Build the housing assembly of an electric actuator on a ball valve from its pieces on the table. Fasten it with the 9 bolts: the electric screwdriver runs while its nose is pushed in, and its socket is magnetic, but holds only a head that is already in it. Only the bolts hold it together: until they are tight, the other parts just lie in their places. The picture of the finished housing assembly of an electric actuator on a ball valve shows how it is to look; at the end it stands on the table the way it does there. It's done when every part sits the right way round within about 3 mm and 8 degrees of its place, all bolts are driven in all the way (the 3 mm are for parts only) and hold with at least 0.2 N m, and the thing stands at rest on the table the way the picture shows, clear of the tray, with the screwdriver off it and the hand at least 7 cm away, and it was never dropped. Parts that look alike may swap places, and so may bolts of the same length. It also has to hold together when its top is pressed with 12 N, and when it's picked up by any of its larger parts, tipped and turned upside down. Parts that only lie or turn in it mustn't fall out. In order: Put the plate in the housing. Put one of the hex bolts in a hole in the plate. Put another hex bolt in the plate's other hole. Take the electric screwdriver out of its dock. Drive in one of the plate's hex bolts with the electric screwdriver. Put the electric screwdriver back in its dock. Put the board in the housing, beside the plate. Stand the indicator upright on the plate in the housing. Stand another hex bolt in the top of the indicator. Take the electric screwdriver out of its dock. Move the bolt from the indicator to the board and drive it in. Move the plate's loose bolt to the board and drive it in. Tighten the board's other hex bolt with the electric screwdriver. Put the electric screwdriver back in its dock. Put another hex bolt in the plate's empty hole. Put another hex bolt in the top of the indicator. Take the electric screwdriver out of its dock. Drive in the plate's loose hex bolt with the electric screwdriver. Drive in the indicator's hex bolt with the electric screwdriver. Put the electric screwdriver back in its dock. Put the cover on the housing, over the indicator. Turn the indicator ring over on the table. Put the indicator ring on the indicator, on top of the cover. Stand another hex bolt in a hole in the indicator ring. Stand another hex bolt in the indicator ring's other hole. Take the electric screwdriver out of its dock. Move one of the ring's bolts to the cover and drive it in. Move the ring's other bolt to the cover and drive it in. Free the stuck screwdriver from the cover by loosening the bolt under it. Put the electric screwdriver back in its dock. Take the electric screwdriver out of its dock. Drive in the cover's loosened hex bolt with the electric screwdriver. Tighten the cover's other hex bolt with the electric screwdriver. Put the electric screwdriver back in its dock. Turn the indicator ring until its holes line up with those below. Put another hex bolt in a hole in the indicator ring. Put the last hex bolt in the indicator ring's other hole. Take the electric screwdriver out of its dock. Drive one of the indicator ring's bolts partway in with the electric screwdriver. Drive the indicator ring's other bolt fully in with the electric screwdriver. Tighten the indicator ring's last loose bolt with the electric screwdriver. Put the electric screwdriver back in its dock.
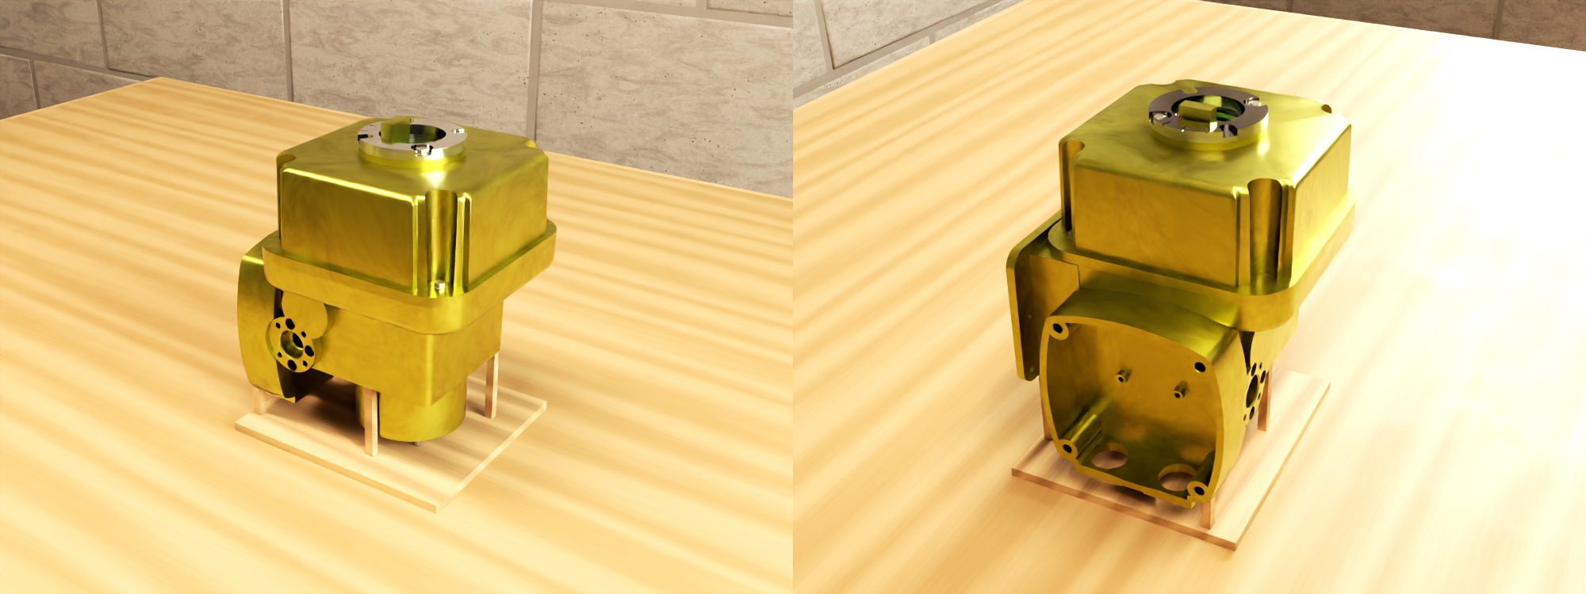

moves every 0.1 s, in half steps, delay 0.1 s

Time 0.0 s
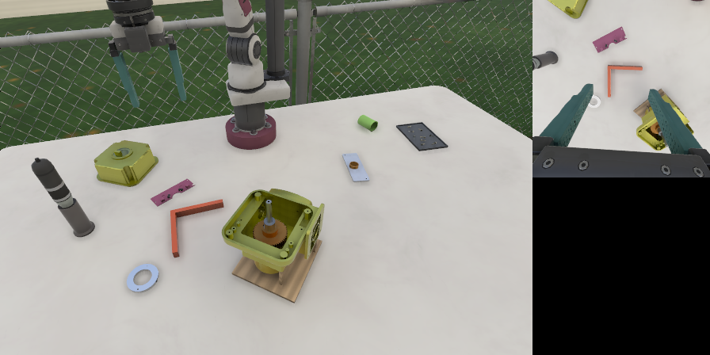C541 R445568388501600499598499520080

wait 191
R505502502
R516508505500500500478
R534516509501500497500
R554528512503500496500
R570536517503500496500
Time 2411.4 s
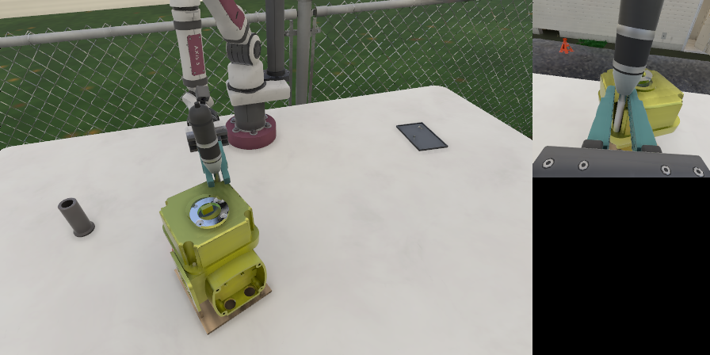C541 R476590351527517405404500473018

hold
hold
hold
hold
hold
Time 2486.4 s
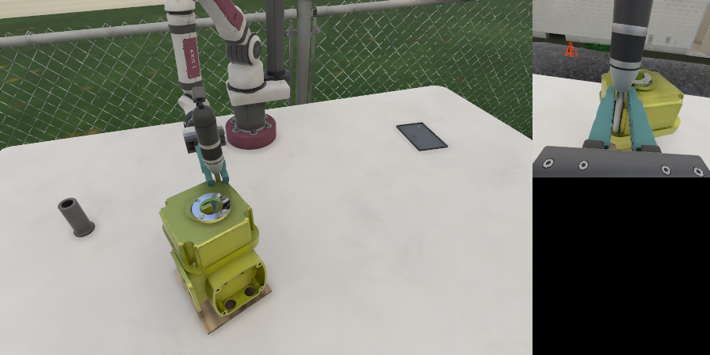C541 R475590352531515406405501469017

hold
hold
hold
hold
hold
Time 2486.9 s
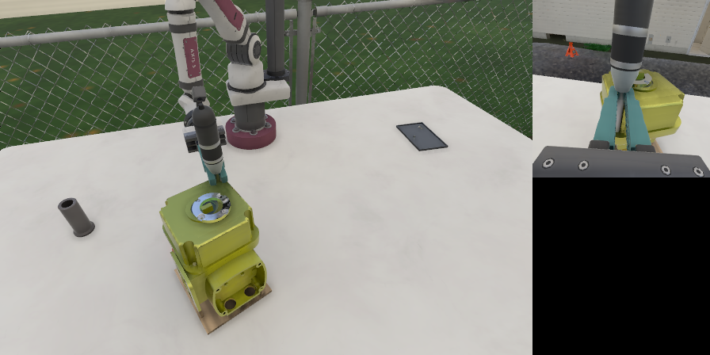C541 R475589352531515406405501469010

hold
hold
R499500498
hold
hold
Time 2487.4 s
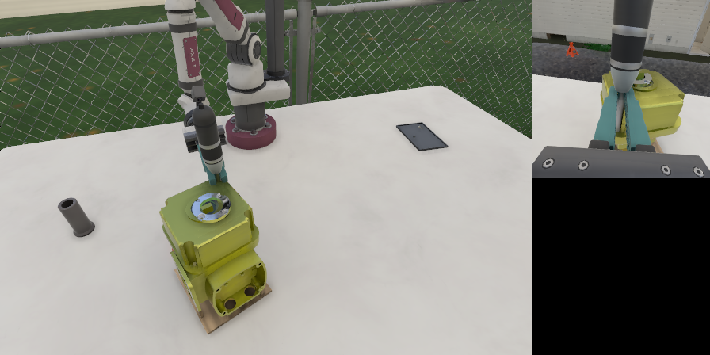C541 R476589352531515406405501469010

hold
hold
hold
R499500498499498503500
R500500500499492503500
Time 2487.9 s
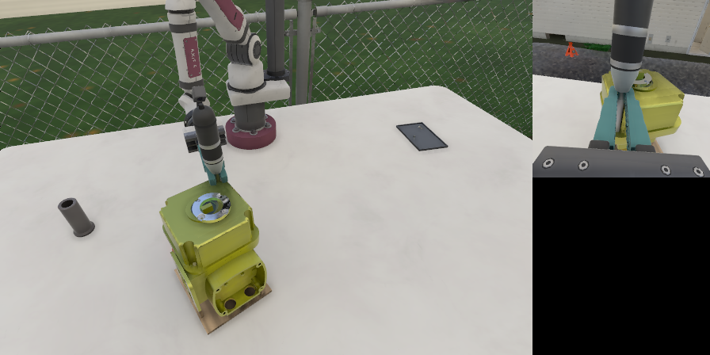C541 R476589352531515406405501469010

R500500500499490503500
R500500500498488501500
R500500500499488503500
R500500500499488503500
R500500500499490503500
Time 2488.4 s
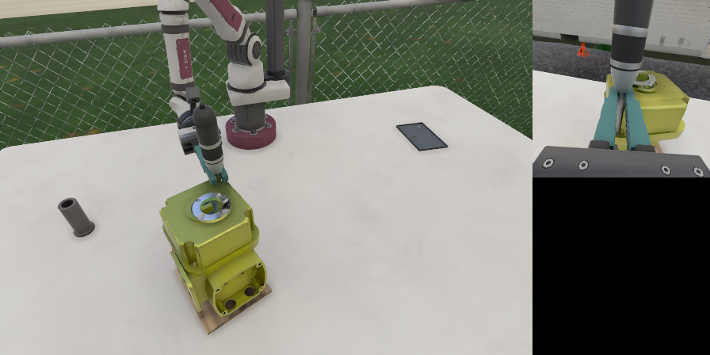C541 R476589352541515410409502459010

R502500499499490503500
R502502499499488503500
R500502500499488503500
R500502500499490503500
R500502500499488503500
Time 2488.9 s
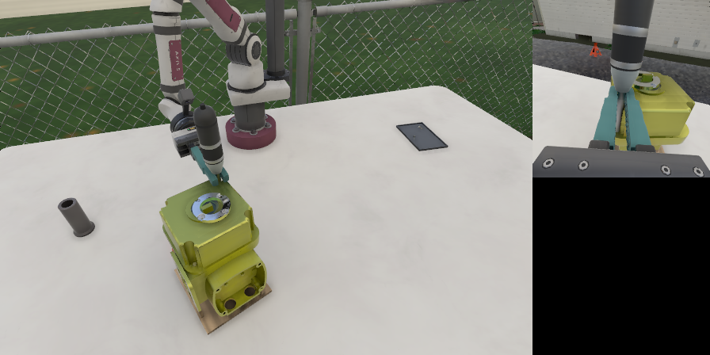C541 R476589352550515415414502450009

R500502500498488501500
R500502500498488501500
R502502499497490504500
R502500499497490504500
R500500500499490503500
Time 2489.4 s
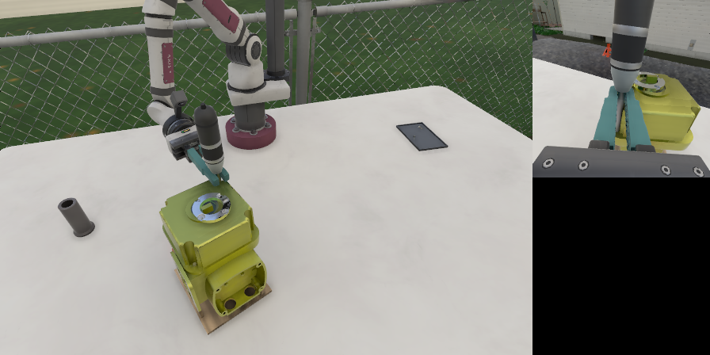C541 R477590352559515421420501441010

R500502500499490503500
R502500499496490502500
R502500499496488502500
R502500499496488502500
R500500500497490504500
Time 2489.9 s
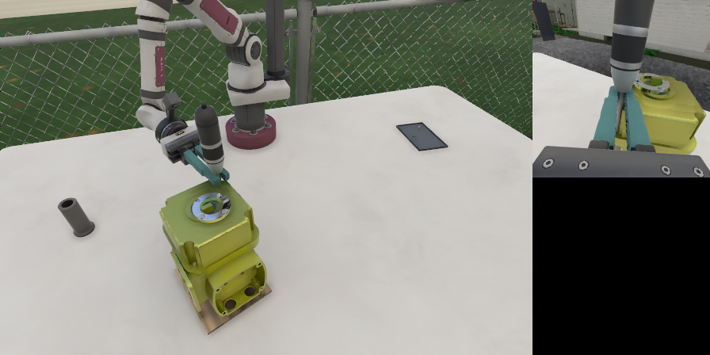C541 R477590353567515427426501432010

R502500499499490503500
R502500499498488501500
R502498499496488502500
R502498499496488502500
R503498501498488501500
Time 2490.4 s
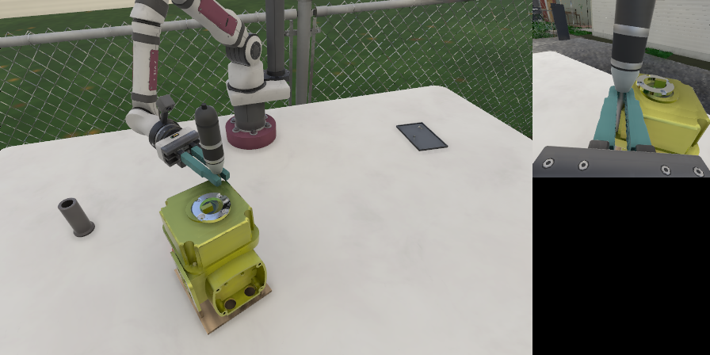C541 R478590353574515435434501425010

R502500499498490501500
R502500499496490502500
R502500499496488502500
R502500499496488502500
R502500499496488502500
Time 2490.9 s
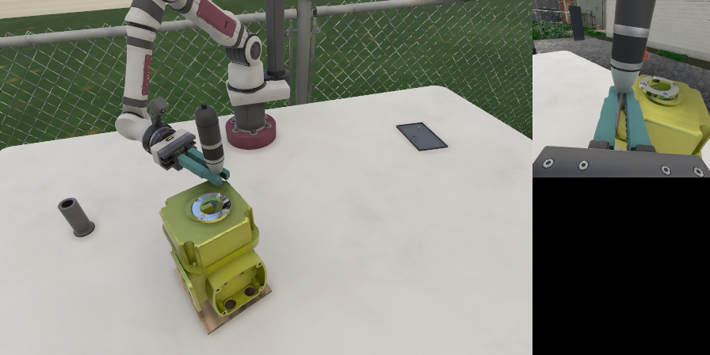C541 R478590353581515443442502419010

R503500501496488502500
R504500500496490502500
R504500500496490502500
R503500501498488501500
R503500501496488502500
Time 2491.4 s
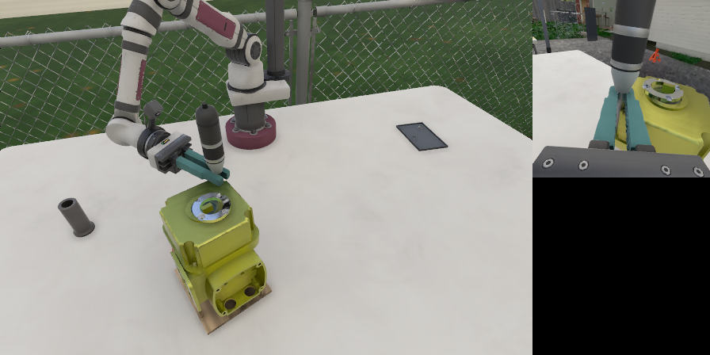C541 R478589354586515452451502413010

R502500499496488502500
R502500499496488502500
R502500499496490502500
R503500501496490502500
R503500501496488502500
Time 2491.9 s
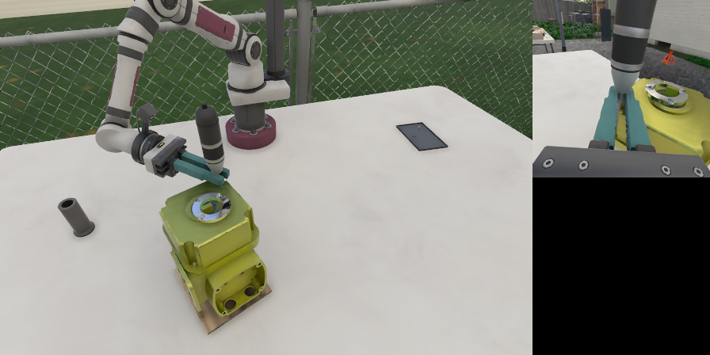C541 R478589354591515461460502408010

R503500501496488502500
R503500501496490500500
R503500501496488500500
R503500501496488502500
R503500501496488502500
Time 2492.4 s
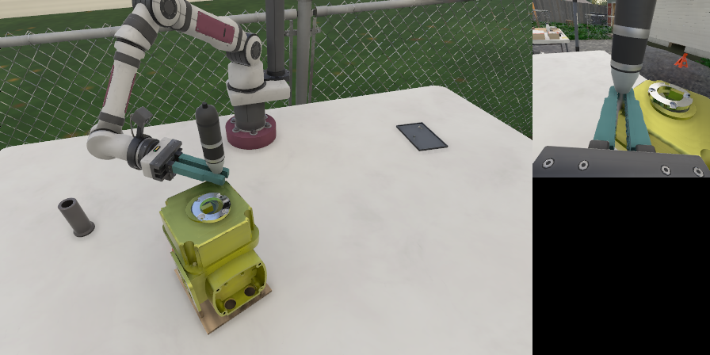C541 R479589354595515471470502404010

R503500501496490500500
R502500499496494500500
hold
hold
R504500498
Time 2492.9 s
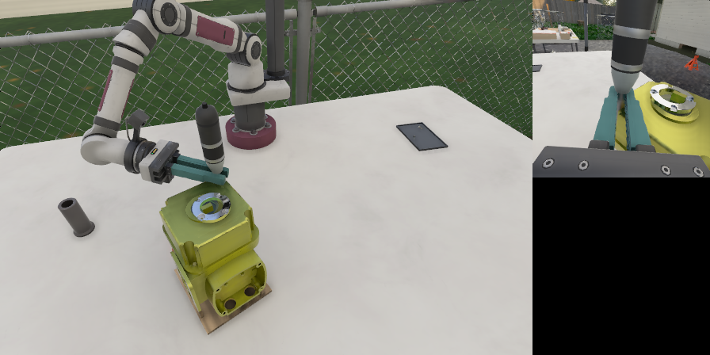C541 R479589355596515476475502403010

hold
hold
hold
hold
hold
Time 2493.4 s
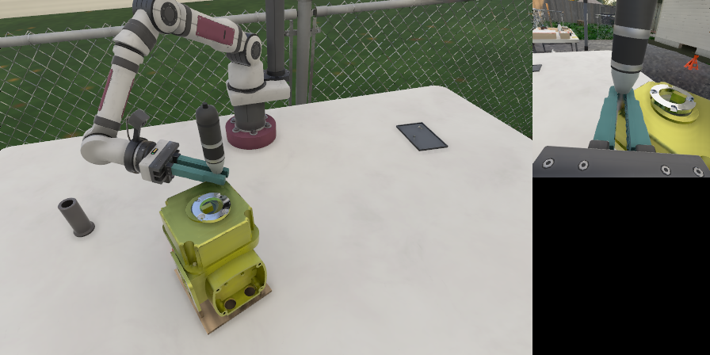C541 R479589355596515476475502403010

hold
R502500499496500500515
R502500499496500500507
hold
hold
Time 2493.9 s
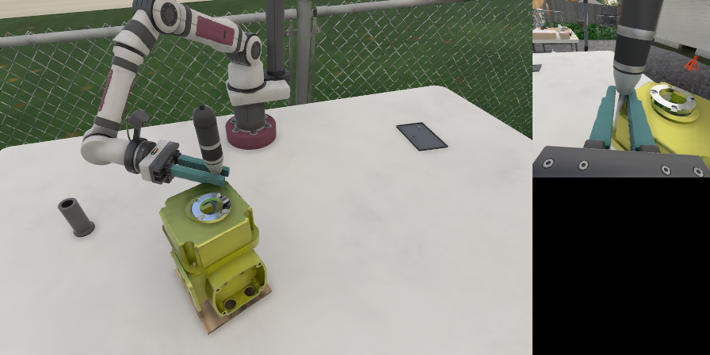C541 R479589354596515476476501403017

hold
hold
hold
hold
hold
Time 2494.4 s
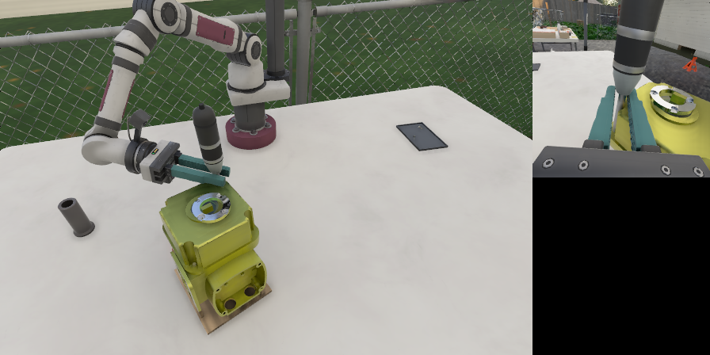C541 R479589354596515476475500403017

hold
hold
hold
hold
hold
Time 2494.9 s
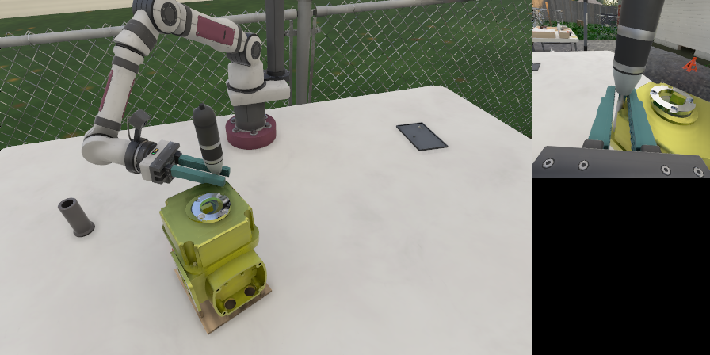C541 R479589354596515476475500403017

hold
R499500498500508500500
R500500496500522500500
R500500496500532500500
R498500496500534500500
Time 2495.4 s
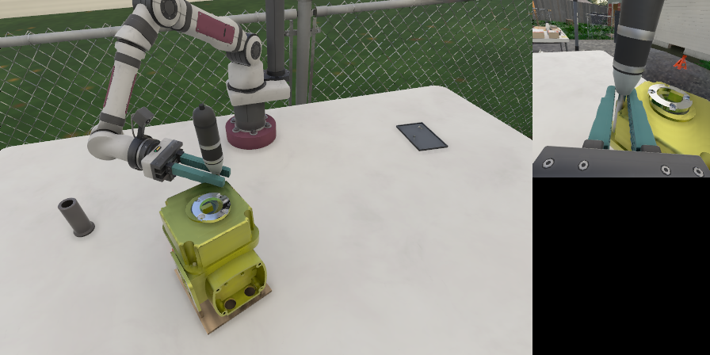C541 R479589354592514463462500407017

R495500496500534500500
R495500496500534500500
R495500496501534502500
R495500496501534502500
R495500496502534499500
